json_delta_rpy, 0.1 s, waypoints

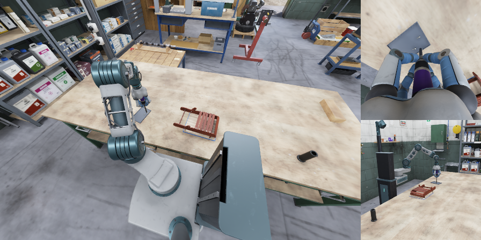R 386 -444 120, 0 -2 -100, -100 2 0, 20, tips 0 -19 155, 19 0 155, 0 20 155, -19 0 154. Base. Head -75 54. Camera -41 92 776, 15 -57 -81, -97 -26 0

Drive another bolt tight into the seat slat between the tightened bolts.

{"arm": {"position": {"x": -2.4, "y": 1.4, "z": 0.0}, "rotation": {"roll": 0.0, "pitch": 0.1, "yaw": 0.4}, "grip": 0.03, "thumb": {"thumb_x": 1.0, "thumb_y": 25.0, "thumb_z": -15.0}, "index": {"index_x": -38.9, "index_y": -10.0, "index_z": -29.0}, "middle": {"middle_x": 4.0, "middle_y": -30.1, "middle_z": -20.0}, "ring": {"ring_x": 34.0, "ring_y": -10.0, "ring_z": -24.0}}, "base": {"forward": -0.3, "left": 0.0, "turn_left": 0.0}, "head": {"pan": 0.4, "tilt": -0.1}}
